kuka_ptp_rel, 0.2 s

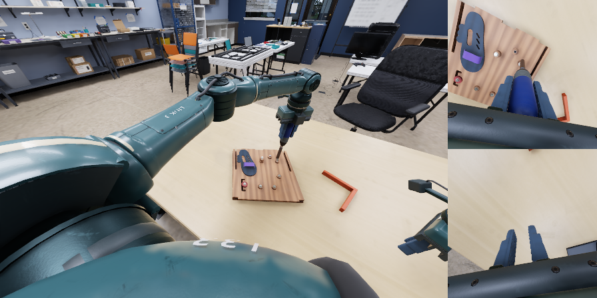R joints 87 57 -95 107 -94 83 -10, 440 -260 130, 0 0 -100, 87 -49 0, 21. L joints 92 8 -95 39 93 -87 76, 634 118 179, 3 1 -100, 71 -71 1, 32. Torso joints 372. Base. Head 35 43. Camera 97 48 545, 60 42 -68, 57 -82 0

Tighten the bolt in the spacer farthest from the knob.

L: PTP_REL {A1 0.02, A2 0.47, A3 0.01, A4 0.96, A5 -0.05, A6 0.04, A7 0.49}
L: GRIP(0.2)
